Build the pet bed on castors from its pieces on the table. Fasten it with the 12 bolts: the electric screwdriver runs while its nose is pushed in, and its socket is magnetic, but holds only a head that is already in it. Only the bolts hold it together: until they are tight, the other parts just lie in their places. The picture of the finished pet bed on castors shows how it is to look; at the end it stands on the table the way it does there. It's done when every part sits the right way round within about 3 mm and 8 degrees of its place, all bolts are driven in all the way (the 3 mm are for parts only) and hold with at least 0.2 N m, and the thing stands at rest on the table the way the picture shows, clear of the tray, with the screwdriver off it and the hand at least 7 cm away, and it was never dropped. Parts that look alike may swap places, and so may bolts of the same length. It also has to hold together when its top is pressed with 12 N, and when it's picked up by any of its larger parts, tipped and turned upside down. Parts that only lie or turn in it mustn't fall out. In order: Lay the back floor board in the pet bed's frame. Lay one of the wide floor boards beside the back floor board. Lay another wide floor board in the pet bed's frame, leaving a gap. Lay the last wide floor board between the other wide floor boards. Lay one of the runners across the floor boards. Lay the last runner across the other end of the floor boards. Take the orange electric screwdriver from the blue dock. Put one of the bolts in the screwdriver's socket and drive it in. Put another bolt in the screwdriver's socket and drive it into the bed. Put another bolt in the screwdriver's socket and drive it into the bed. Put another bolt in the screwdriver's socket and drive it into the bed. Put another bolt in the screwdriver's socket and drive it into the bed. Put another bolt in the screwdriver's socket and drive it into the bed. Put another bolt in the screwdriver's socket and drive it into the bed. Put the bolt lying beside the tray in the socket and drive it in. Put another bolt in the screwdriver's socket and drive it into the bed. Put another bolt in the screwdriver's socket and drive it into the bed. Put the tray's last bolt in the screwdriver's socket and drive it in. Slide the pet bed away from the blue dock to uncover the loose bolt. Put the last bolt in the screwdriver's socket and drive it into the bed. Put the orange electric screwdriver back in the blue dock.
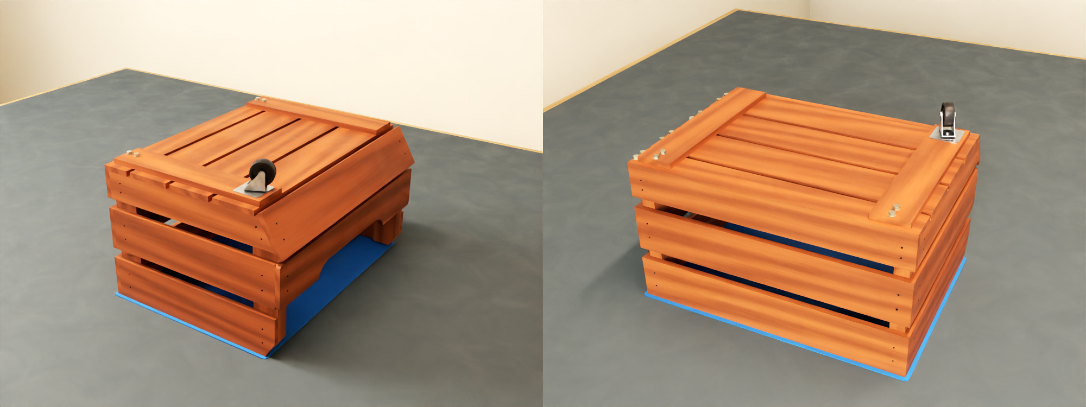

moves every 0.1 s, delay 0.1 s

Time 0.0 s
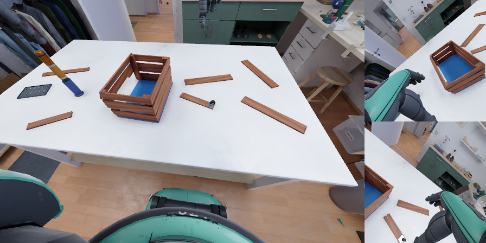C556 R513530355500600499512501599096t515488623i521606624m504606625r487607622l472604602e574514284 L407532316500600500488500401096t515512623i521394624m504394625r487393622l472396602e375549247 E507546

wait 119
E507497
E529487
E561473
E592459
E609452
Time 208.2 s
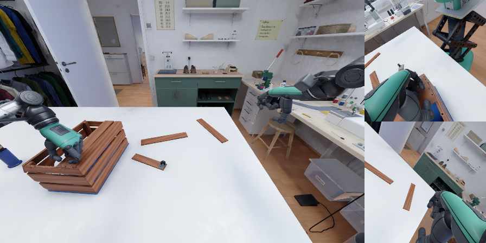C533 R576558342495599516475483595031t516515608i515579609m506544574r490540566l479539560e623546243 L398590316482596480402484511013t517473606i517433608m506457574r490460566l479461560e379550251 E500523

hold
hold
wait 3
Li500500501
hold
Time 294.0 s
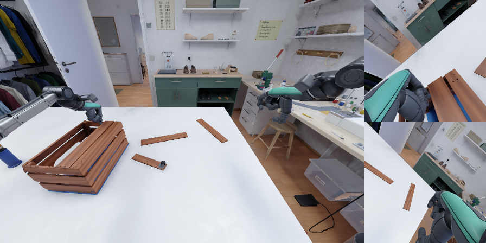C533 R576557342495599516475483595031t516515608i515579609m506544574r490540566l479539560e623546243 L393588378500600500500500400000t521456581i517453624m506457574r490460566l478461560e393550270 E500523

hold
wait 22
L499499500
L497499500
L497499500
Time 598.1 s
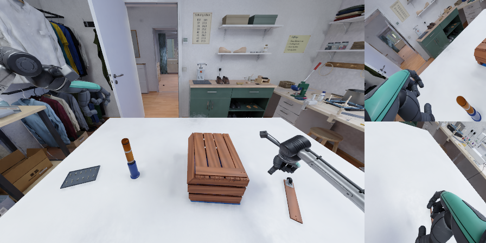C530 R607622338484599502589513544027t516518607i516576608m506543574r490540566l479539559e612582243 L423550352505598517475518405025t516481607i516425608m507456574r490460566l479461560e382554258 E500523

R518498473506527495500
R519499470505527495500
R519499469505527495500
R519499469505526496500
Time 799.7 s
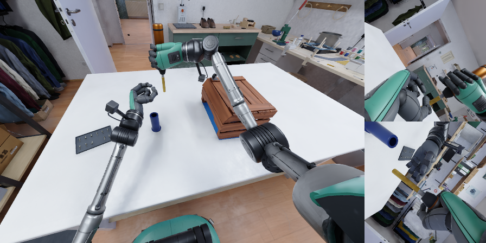C547 R472548371431515571431516430000t535563603i520537568m506535568r491532564l479530562e560574294 L475567352571481568569500428000t517465606i518442608m507457574r490460566l479461559e441605224 E486537

L499505502500500503500
L498506505500499508500
Rm499511491 L496506510500498516500
L495504515500498524500
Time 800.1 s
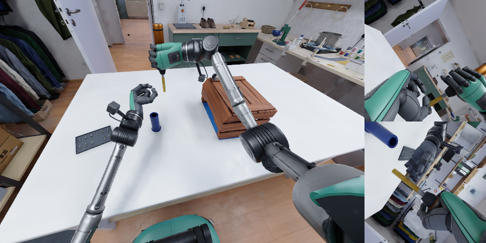C547 R472548371431515571431516430000t535563603i520537568m506535568r491532564l479530562e560574294 L474570353572486568569505428000t517465606i518442608m507457574r490460566l479461559e439604226 E486537

L493501519500497530500e465486525
L492501521500497533500
L490500522500497534500
L487499521499496534500
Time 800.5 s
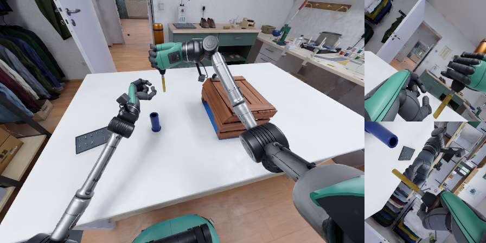C547 R472548371431515571431516430000t535563603i520537568m506536568r491532564l479531562e560574294 L471572362568517571563535431000t517465606i518442608m507457574r490460566l479461559e424597237 E486537

L482498520499496534500
L478498519498497534500
Ri500509487 L475497519497497534500e464461523
L474497518497497534500
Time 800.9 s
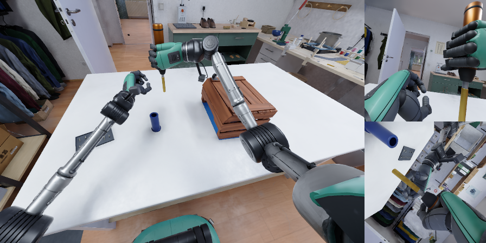C547 R472548371431515571431516430000t535563603i520537568m506536568r491532564l479531562e560574294 L463572370548547574543560433000t517465606i518442608m507457574r490460566l479461559e410584247 E486537

L472497517496497534500
Rl498511486 L469497515495497534500
L465497513494498533500
L463497511492498533500e482458512
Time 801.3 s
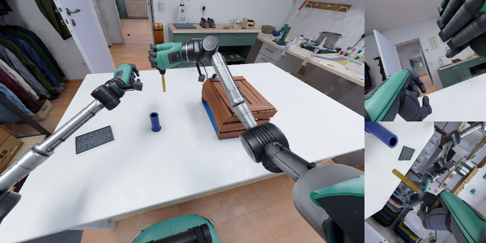C547 R472548371431515571431516430000t535563603i520537568m506536569r491532564l478530562e560574294 L449572378516568572513570430000t517465606i518442608m507457574r490460566l479461559e401568253 E486537

Rl499511486 L462498510491499532500
L460498507489500532500
L459502503486501531500
L458503500484502530500
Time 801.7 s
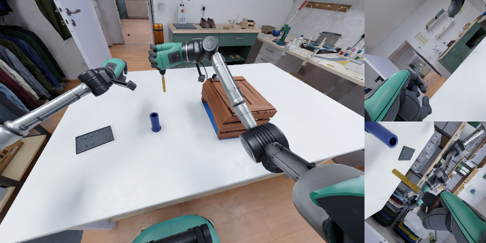C547 R472548371431515571431516430000t535563603i520537568m505536569r491532564l478530562e560574294 L431573381481577561483559421000t517465606i518442608m507457574r490460566l479461559e396553257 E486537

L458507496481504528500
L459511492479506526500
L463516487477508522500
L467520483475510519500e499480502
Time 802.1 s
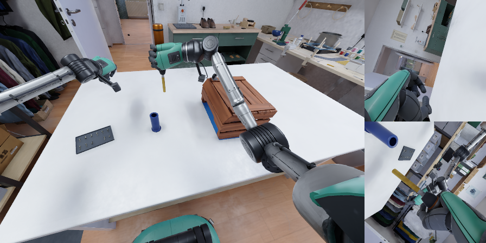C547 R472548371431515571431516430000t535563603i520537568m505536569r491532564l478530562e560574294 L413577379453578542460524411000t517465606i518442608m507457574r490460566l479461559e394542258 E486537

L472524479474512515500
L476527475473512510500
L481530471473513505500
L486531468474514502500
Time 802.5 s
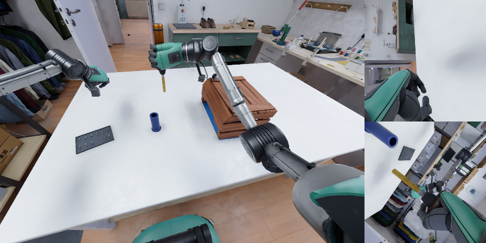C547 R472548371431515571431516430000t535563603i520537568m505536569r491532564l478530562e560574294 L401588369443579521445482418000t517465606i518442608m507457574r490460566l479461559e394538259 E486537

L490531466475515498500
L494531464476514494500
Rl500511486 L498528463477514490500
L501527461478514487500
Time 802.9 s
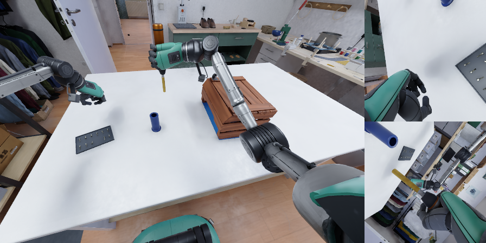C547 R472548371431515571431516429000t535563603i520537568m505536569r491532564l478530562e560574294 L397601354449586504429460442000t517465606i518442608m507457574r490460566l479461559e394542258 E486537

L503523460480514483500
Rr499511487 L506520460482513479500
Rm499510490 L508515462485512475500
L509510465488511473500
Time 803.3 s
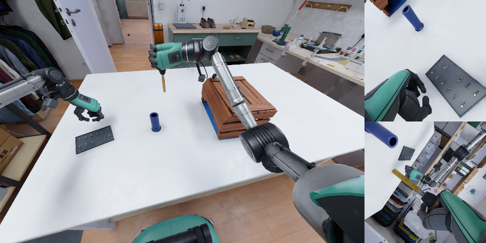C547 R472548371431515571431516429000t535563603i520537568m506536568r491532564l479531562e560574294 L400611337472595487410469469000t517465606i518442608m507457574r490460566l479461559e394548257 E486537

Rl499511486 L507507471492509475500
L506507479495506480500
L505507487496503487500
L503507494
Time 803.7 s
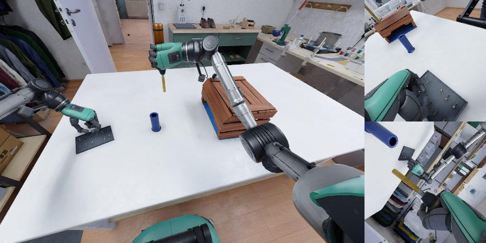C547 R472548371431515571431516429000t535563603i520537568m505535568r491532564l479531562e560574294 L403614326502598479402498482000t517465606i518442608m507457574r490460566l479461559e395553256 E486537

L501505498
L500502499500500500500
hold
hold
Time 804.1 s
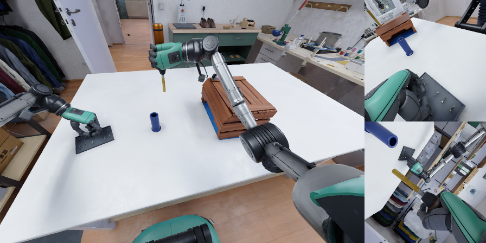C547 R472548371431515571431516430000t535563603i520537568m505535568r491532564l479531562e560574294 L404616325504597478402500482000t517465606i518442608m507457574r490460566l479461559e396554257 E486537

hold
hold
Rm499511491
Ri501508487r498511487l498511486
hold
hold
hold
Rl499511486
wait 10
Rm500511490l500511486
hold
hold
hold
Ri500509487
hold
Rl499511486
hold
hold
hold
hold
hold
hold
hold
hold
hold
Rm499511490
hold
Rl498511486
hold
hold
hold
Rl499511486
L501501497e497497499
Rm499511491 L501502494i500499500
L501504491
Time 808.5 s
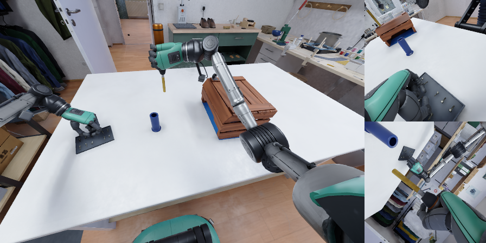C547 R472548371431515571431516430000t535563603i520537568m505535568r491532564l478530562e560574294 L404617325504597478402500482000t517465606i518442608m507457574r490460566l479461559e395553255 E486537

L501507489500501500500
L501507489
L501506491
L501505495
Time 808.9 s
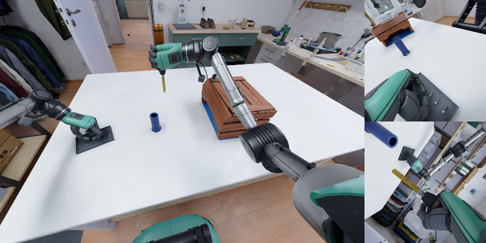C547 R472548371431515571431516429000t535563603i520537568m505536569r491532564l478530562e560574294 L404619321504597478401500483001t517465606i518441608m507457574r490460566l479461559e392555251 E486537

L500505498
L500505499
Rl500511486 L501504500
hold
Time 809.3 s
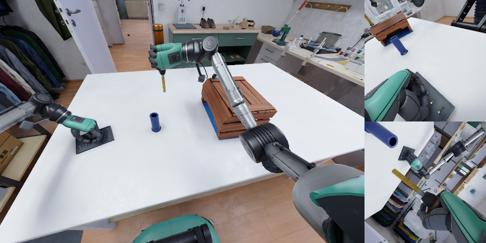C547 R472548371431515571431516429000t535563603i520537568m505536569r491532564l478530562e560574294 L404622320504597478401500483001t517465606i518441608m507457574r490460566l479461559e392556251 E486537

L502500500
hold
L501499500
hold
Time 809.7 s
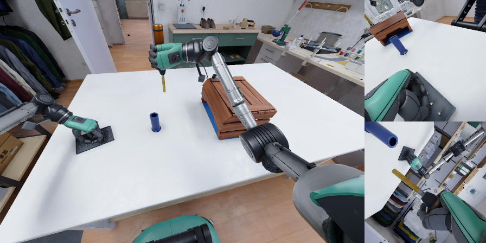C547 R472548371431515571431516430000t535563603i520537568m505536569r491532564l479531562e560574294 L405622320504597478401500483001t517465606i518441608m507457574r490460566l479461559e392556251 E486537

hold
hold
Rm500510490l499511486
hold
hold
L500500499
hold
L500501499
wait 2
Lt500501500
hold
Rm499511491
hold
Rl498511486 Lt501500501
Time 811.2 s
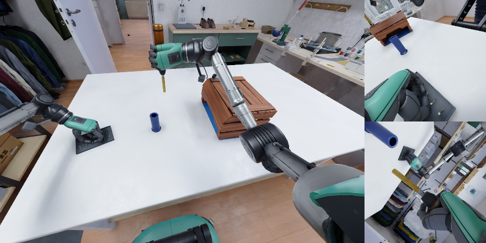C547 R472548371431515571431516430000t535563603i520537568m505536569r491532564l478530562e560574294 L405622320504597478401500483001t518465606i518441608m507457574r490460566l479461559e392556251 E486537

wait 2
Ri501508487r499511487l499511486 Lt500498500i500503500
Lt499496500i500505500
hold
Li501505500
Li500504500
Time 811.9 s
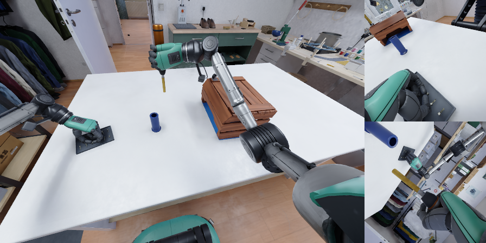C547 R472548371431515571431516430000t535563603i520537568m505536569r491532564l478530562e560574294 L405622320504597478401500483000t517461606i519445608m507457574r490460566l479461559e392556251 E486537

Lt500498500
Lt500500501i500501500
Lt501499499i501502499
Lt501498498i501504497m500500497r500500497l500500497
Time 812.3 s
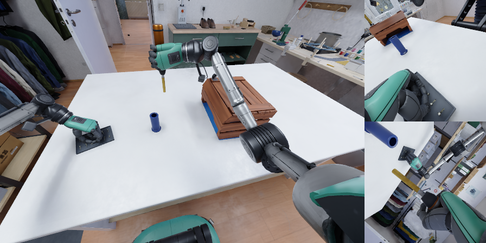C547 R472548371431515571431516430000t535563603i520537568m505536569r491532564l478530562e560574294 L405622320504597478401500483000t517461606i519447608m507457574r490460566l479461559e392556251 E486537

hold
Lt500496498m500500497r500500497l501500497
Lm500500497r500500497l501499498
Lt500497499m500500497l501499498
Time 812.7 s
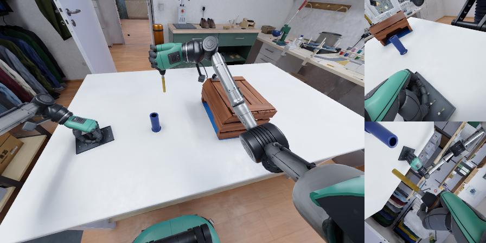C547 R472548371431515571431516430000t535563603i520537568m505536569r491532564l478530562e560574294 L405622320504597478401500483000t518461606i519448607m507457570r490460562l479461556e392556251 E486537

Rl500511486 Lm500500497r500500497l500500498
Lm500500497r500499497l500500498
Lm500500497e508523498
Rm499510490 Lm500499498l500499499
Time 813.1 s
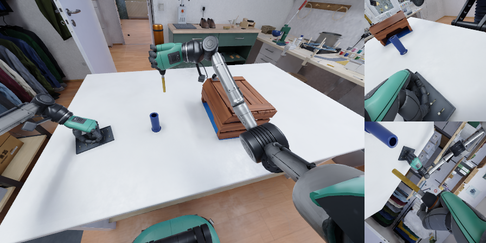C547 R472548371431515571431516430000t535563603i520537568m505536569r491532564l479531562e560574294 L405622320504597478401500483000t518461606i519448607m507457567r490459559l479460553e393558251 E486537

Rr498511487 Lr500499499l500499499
Ri500509487 Lm500499499
hold
Rl499511486
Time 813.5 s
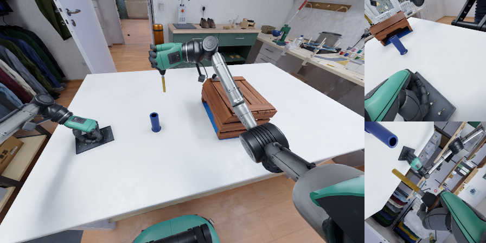C547 R472548371431515571431516430000t535563603i520537568m505535568r491532564l479531562e560574294 L405622320504597478401500483000t518461606i519448607m507456565r490458558l479459552e394562251 E486537

hold
hold
hold
hold
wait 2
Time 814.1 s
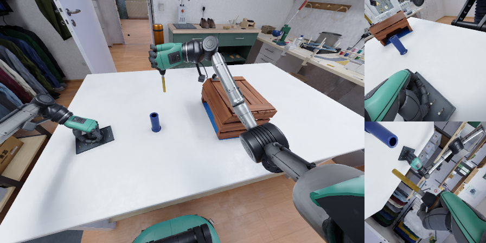C547 R472548371431515571431516430000t535563603i520537568m506536569r491532564l478530562e560574294 L405622320504597478401500483000t518461606i519448607m507456564r490458558l479459552e394562251 E486537

hold
hold
hold
hold
Rl498511486
Rm500511491
hold
Rl499511486
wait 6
L500498500
Rm499511490 L500497500
L500493500
L501488500500500499500
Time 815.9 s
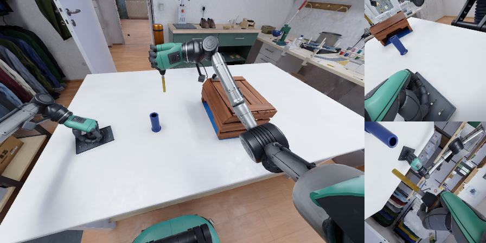C547 R472548371431515571431516430000t535563603i520537568m505535568r491532564l478530562e560574294 L405621320504597478401500483000t518461606i519448607m507456564r490458558l479459552e394561250 E486537

L504483504499497496500
Rl500511486 L507481508499494493500
L512481514498489489500
L516481519497486485500
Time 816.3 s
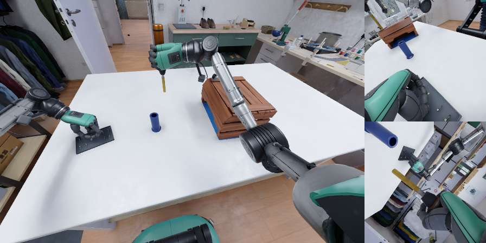C547 R472548371431515571431516430000t535563603i520537568m505535568r491532564l478531562e560574294 L408614323515596477404509474000t518461606i519448607m507456564r490458558l479459552e395560252 E486537

L520482522496484482500
L520482523496483481500
L520483523496483482500
L519483522497483482500
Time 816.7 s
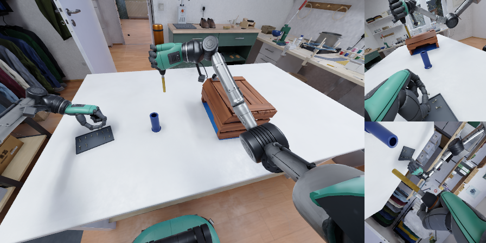C547 R472548371431515571431516430000t535563603i520537568m505535568r491532564l479531562e560574294 L418606333545587478418530452000t518461606i519448607m507456564r490458558l479459552e400561257 E486537

L519484522497483482500
Rl499511486 L520485522497483481500
Ri501508487 L521486522497483481500
L521485522497483482500
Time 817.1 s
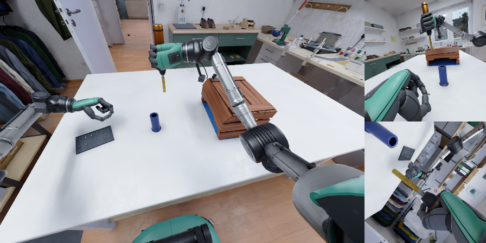C547 R472548371431515571431516430000t535563603i520537568m505535568r491532564l478531562e560574294 L427599343570570488442546433000t518461606i519448607m507456564r490458558l479459552e402566257 E486537

L521484521497483482500e500517488
Rm499511491 L522484521497483481500i500504499
L522485521496483481500
L522485521496482481500t500496498
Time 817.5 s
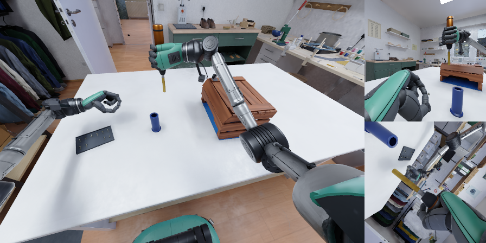C547 R472548371431515571431516429000t535563603i520537568m505536569r491532564l478531562e560574294 L436592353587549504474553420000t517461606i519449608m507456564r490458558l479459552e404573253 E486537

L520485520496482482500
L518487517496483481500i501503498
L511492513495485480500
R499499499 L504498508494486480500
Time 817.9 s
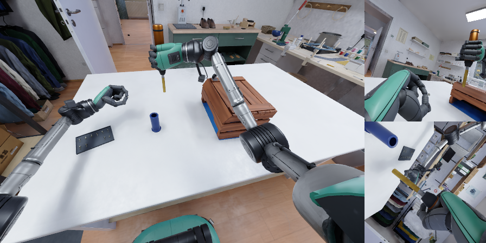C547 R472548371431515571431516429000t535563603i520537568m505536569r491532564l478531562e560574294 L443586361594525523508550414000t517461606i519449608m507456564r490458558l479459552e408581248 E486537

R493499498500501500500 L498501505493487480500
R486500496500503500500 L496503503493488479500
R474501493500505500500i500508487l498511486 L494503503493489479500e520522487
R463503490500506500500 L494503502492489479500
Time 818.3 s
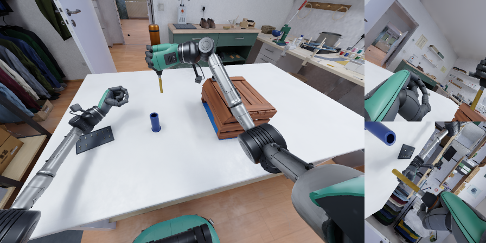C547 R467548370434515574428516432000t535563603i520537568m505536569r491532564l478530562e558575293 L442586363593500538535534413000t517461606i520449608m507456564r490458558l479459552e414590242 E486537

R455503489500507500500 L494503502492488479500e522519487
R453503488500508500500e484497502 L495502502492488479500
R452503488500509500500l499511486e488491505 L495503500493488480500e524516487
R453504488500509500500r499511488e489486508 L495505497493487482500
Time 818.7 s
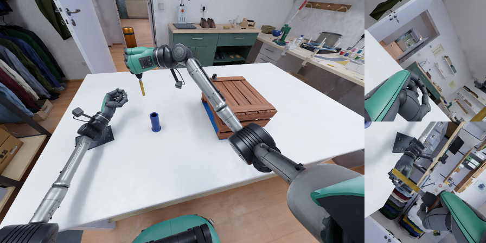C547 R448550366443515581421516441000t535563603i520537568m505536569r491532564l478530562e551574294 L439586365582479554557510418000t517461606i520449608m507456564r490458558l479459552e422597236 E486537

R454502489500508501500e487481510 L496506487494484488500
R457503490500507501500m500510490e481484507 L497509475495482495500
R465503491501505500500 L497511466497480500500
R476503492500504500500 L497510464497480504500t501496498
